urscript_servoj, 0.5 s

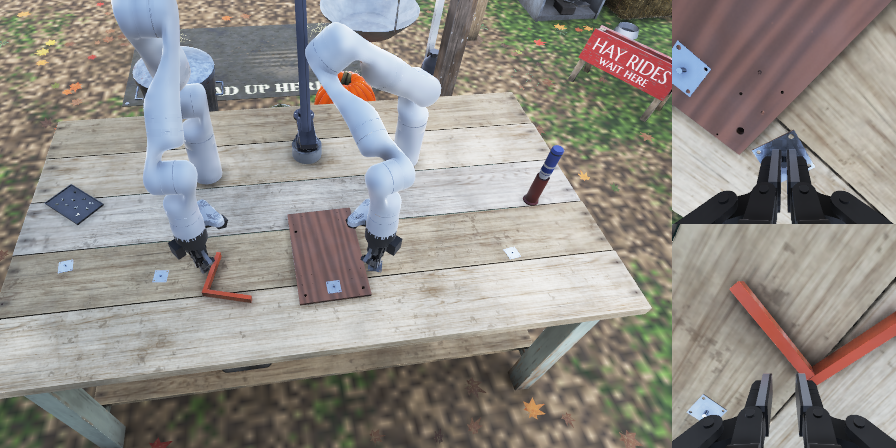R joints 3 31 4 112 -4 37 129, 469 -324 848, 1 0 -100, 81 59 1, 18. L joints 59 54 63 95 -52 66 -26, 516 126 846, 0 1 -100, -70 71 0, 4. Camera 1171 -114 1844, -61 12 -78, 15 99 3
servoj([0.0553, 0.5399, 0.0653, 1.9508, -0.0624, 0.6478, 2.2518]) # right
rq_move(201) # right
servoj([1.0314, 0.9433, 1.1028, 1.6512, -0.9134, 1.1445, -0.4591]) # left
rq_move(243) # left

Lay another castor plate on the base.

servoj([-0.1361, 0.5323, 0.1550, 1.9810, -0.1346, 0.6386, 2.2745]) # right
servoj([1.1292, 1.0196, 1.1397, 1.6419, -1.0013, 1.1667, -0.8074]) # left
rq_move(255) # left
